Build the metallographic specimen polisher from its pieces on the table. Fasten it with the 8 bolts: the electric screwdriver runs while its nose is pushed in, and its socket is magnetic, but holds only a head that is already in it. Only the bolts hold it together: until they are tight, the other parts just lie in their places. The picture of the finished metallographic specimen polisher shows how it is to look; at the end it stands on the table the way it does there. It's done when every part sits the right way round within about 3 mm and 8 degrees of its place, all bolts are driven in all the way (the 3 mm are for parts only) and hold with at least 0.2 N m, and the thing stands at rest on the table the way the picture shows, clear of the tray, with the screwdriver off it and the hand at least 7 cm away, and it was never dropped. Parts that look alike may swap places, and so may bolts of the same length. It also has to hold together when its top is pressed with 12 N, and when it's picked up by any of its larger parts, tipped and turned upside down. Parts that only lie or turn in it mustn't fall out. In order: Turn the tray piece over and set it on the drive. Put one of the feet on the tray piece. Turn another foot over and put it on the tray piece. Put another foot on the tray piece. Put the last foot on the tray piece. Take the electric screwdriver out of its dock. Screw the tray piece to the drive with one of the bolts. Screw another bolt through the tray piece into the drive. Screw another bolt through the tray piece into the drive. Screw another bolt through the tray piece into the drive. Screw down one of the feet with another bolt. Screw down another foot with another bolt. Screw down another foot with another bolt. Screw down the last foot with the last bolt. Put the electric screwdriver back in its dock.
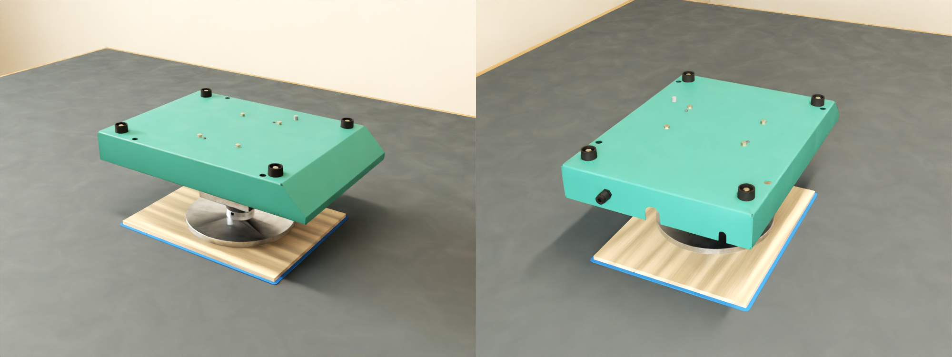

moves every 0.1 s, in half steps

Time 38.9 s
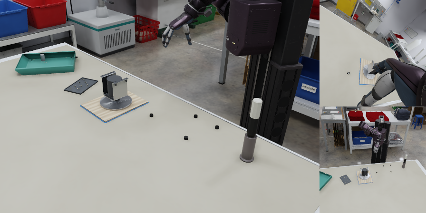C532 R519608541500600500403500477081t513490603i518589604m503589605r489590602l476588586e525539608

R502500500
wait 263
R502492498
R502478498e500480500
R500462498e500460498
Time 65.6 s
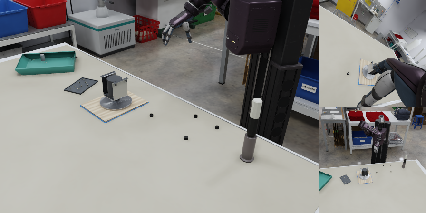C532 R519605541500600500403500477081t513490603i518589604m503589605r489590602l476588586e525538608

R500452498e498448498
R502444500e498442498
R502442500e498438498
R502444500e496438496
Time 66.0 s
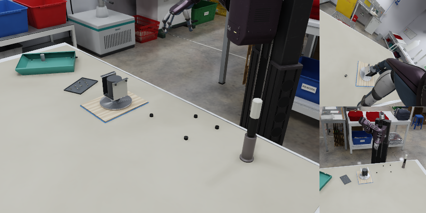C532 R519593541500600500403500477081t513490603i518589604m503589605r489590602l476588586e526526609

R502452498e491446495
R502466498e489458495
R500484498
R500496500
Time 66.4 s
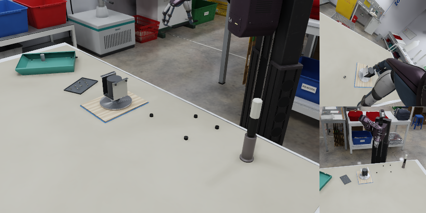C532 R519587541500600500403500477081t513490603i518589604m503589605r489590602l476588586e525519608

hold
hold
hold
R502498498
hold
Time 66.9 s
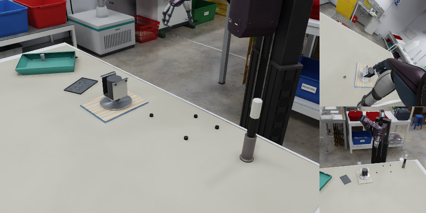C532 R519587541500600500403500477081t513490603i518589604m503589605r489590602l476588586e525519608

B501497501
B501493503
B502488506
B503483508
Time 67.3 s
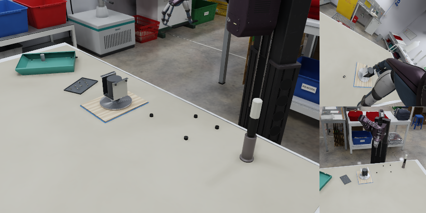C532 R518587543500600500403500475081t513490603i518589604m503589605r489590602l476588586e524519610

B504478510
B505474512
B506470515
B507465517
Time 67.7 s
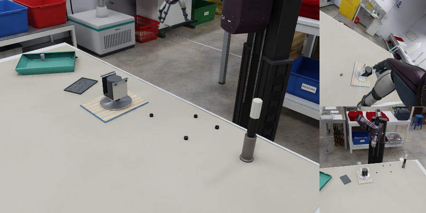C532 R514587551500600500404500472081t513490603i518589604m503589605r489590602l476588586e518519617

B508461518
B509458520
B510453522
B510450523
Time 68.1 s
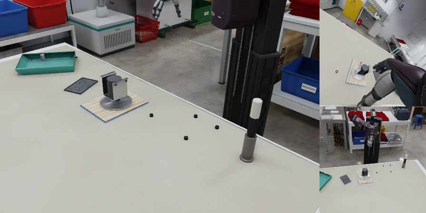C532 R508587563500600500406500466081t513490603i518589604m503589605r489590602l476588586e508519629

B511447525
B512444527
B512442528
B512439529
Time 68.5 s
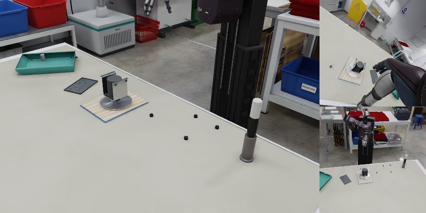C532 R499587578500600500409500458081t513490603i518589604m503589605r489590602l476588586e494519643

B513437530
B514435531
B515433531
B515431532
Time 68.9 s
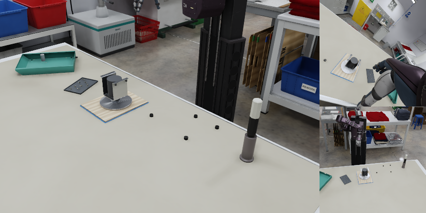C532 R487587594500600500414500450081t513490603i518589604m503589605r489590602l476588586e475519658

B515431533
B515431532
B515430533
B515431533
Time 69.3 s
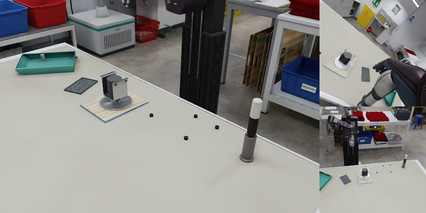C532 R472587610500600500419500441081t513490603i518589604m503589605r489590602l476588586e454519672

B514432532
B514431532
B514433532
B514436531
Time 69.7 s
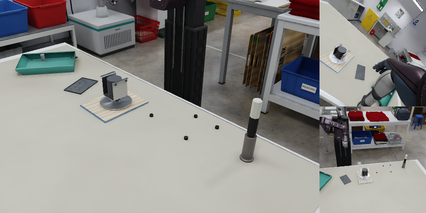C532 R456587624500600500425500433081t513490603i518589604m503589605r489590602l476588586e433519684

B514437530
B513438529
B512441528
B512444526
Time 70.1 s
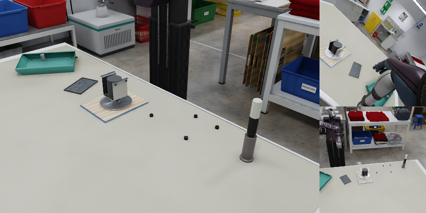C532 R441587635500600500431500427081t513490603i518589604m503589605r489590602l476588586e412519693

B512446525
B511450524
B509453523
B508457520
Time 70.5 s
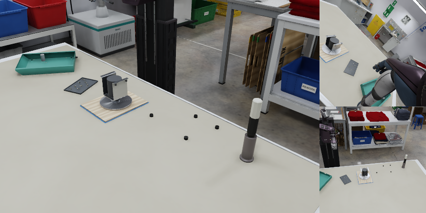C532 R428587642500600500437500422081t513490603i518589604m503589605r489590602l476588586e394519699

B508461518
B508464517
B506469515
B505473513
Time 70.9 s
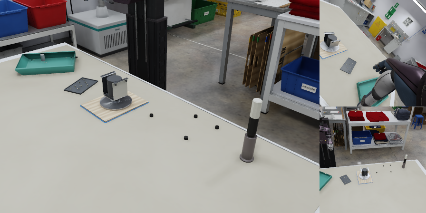C532 R419587647500600500441500419081t513490603i518589604m503589605r489590602l476588586e382519702

B504478510
B503482508
B503487506
B502492504
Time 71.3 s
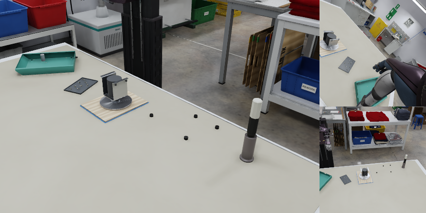C532 R414587649500600500443500418081t513490603i518589604m503589605r489590602l476588586e375519703

hold
hold
hold
hold
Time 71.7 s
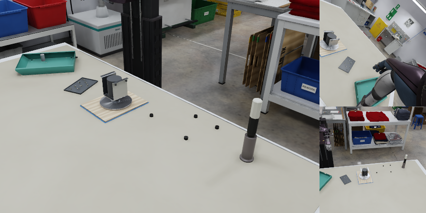C532 R414587649500600500443500418081t513490603i518589604m503589605r489590602l476588586e374519704

hold
hold
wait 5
Rt501500500
Rt517511502i500495501m500498499r500499500
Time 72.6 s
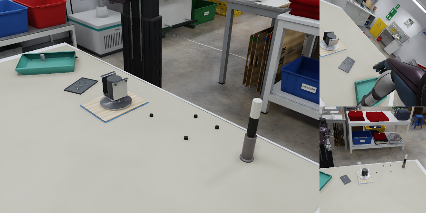C532 R414587649500600500443500418081t513490603i518589604m503589605r489590602l476588586e374519704

Rt542537496i501487497m500493498r500496499l500497502
Rt547562480i501479489m501488494r500485495l499486503
Rt524576464i501486485m501485490r499482491l498474497
Rm500491492r499483488l498474489
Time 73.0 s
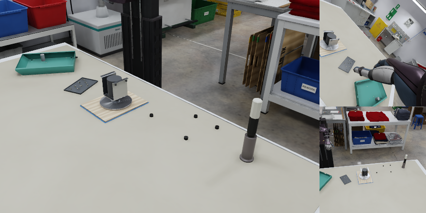C532 R414587649500600500443500418011t565548587i519567595m504576599r489575597l476571589e374519704

Rt492530481i501502495l498485488
Rt493512492i501500497m500498498l499496493
Rt495505497l498500498
Rl499501499
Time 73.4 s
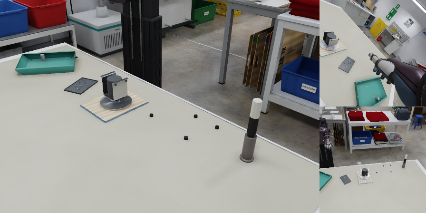C532 R414587649500600500443500418000t556579567i520567589m504571594r489566589l474557577e374519704

hold
hold
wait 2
R496508502504496500500e494498505
R485518507508492497500e487498513
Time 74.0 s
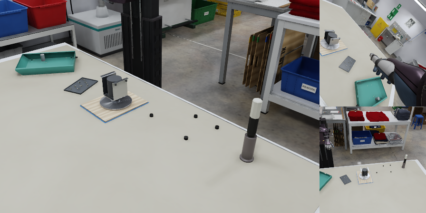C532 R413588650501600502444502417000t554580567i520567588m504571594r489566589l474558576e374519704

R471532517513486493500e468508519
R460546524519480488500
R450558525523476486500
R442568527523472486500
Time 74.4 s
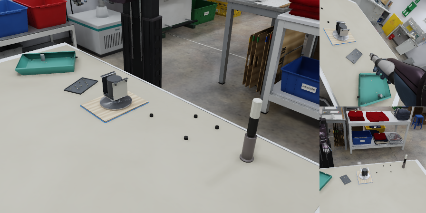C532 R404599655508598517459518411000t554580567i520567588m504571594r489566589l474558576e363525708

R438570528521470484500e415578532
R440568528518468482500
R438568526514470483500
R438568524511470483500
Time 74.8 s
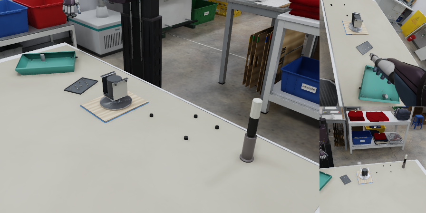C532 R391614661515594531483533407000t554580567i520567588m504571594r489566589l474558576e346541716

R438570524509470483500
R436570522505472484500
R436570522503474484500
R436568520501474486500e476558540
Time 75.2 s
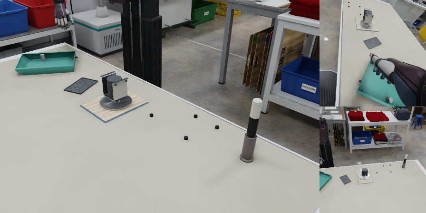C532 R377629666520590538507537408000t554580567i520567588m504571594r489566589l474558576e337557726

R435566518497476488500
R435568518495478490500
R435568518495478492500
R435566518493480495500
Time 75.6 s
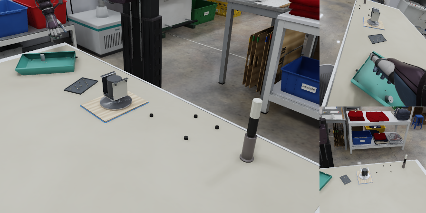C532 R362643670521590539525533409000t554580567i520567588m504571594r489566589l474558576e334569733

R439560518494482497500
R447554515494486499500
R459542510496488500500
R472528507496492502500
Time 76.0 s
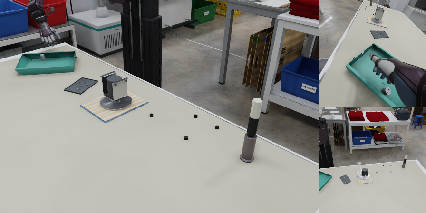C532 R352653672519591537534530411000t554580567i520567588m504571594r489566589l474558576e334578736

R486516503498496502500e500504498
R496506502
hold
hold
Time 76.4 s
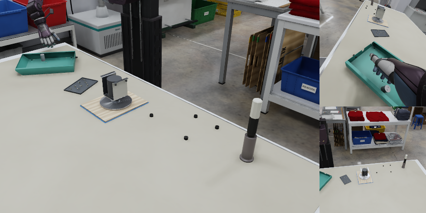C532 R350656673518591537535529411000t554580567i520567588m504571594r489566589l474558576e334578735

hold
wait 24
R502506500
R504520498
R504536496500498500500
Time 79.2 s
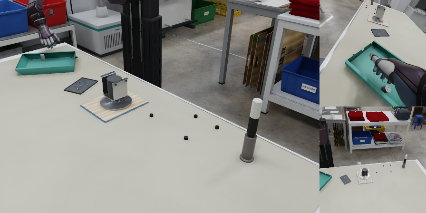C532 R350657673517591537535529411000t554580567i520567588m504571594r489566589l474558576e334579735

R506548495
R504550496
R504544498
R502538500498500500500
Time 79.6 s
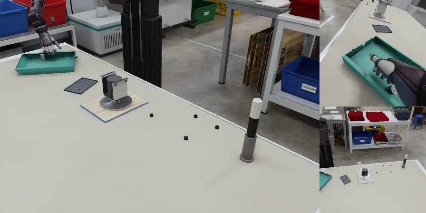C532 R350667672517591537536529411000t554580567i520567588m504571594r489566589l474558576e336586731

R502532500
R502524502
R502512502
hold
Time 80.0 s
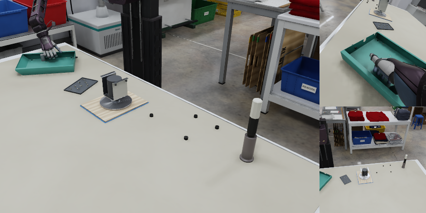C532 R350673672518591537536529411000t554580567i520567588m504571594r489566589l474558576e336590730

hold
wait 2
R502502500
R502504500
R502506500
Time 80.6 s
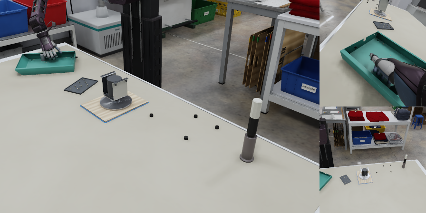C532 R350674672517591537536529411000t554580567i520567588m504571594r489566589l474558576e337590730

R502506500
R502506500
R504506500
R504506500
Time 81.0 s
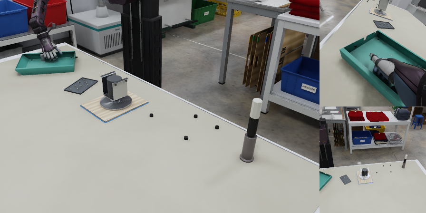C532 R350675672518591537536529411000t554580567i520567588m504570593r489566589l474558576e337591730

R502506500
R502498500
R502498502
hold
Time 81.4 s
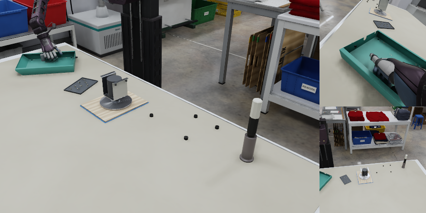C532 R350675672518592536536528411000t554580567i520567588m504570593r489566589l474558576e337591730

hold
Rm500501500
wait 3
R502498502
R501494510
R499492516m500500501
R498494520
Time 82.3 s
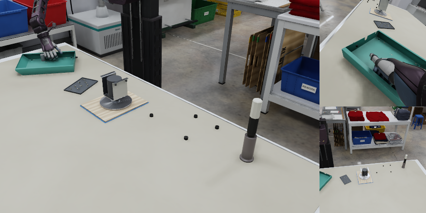C532 R350675674518591536536529411000t554580567i520567588m504571593r489566589l474558576e336591732

R498496522i499495496m500494496r501495496l500496497
R500492518500504502500
R501486510502506504500t498501500i500495497m500494496r500495497l500496497
R504482500502508504500t497502499i500496498m500495498r500496498l501497498
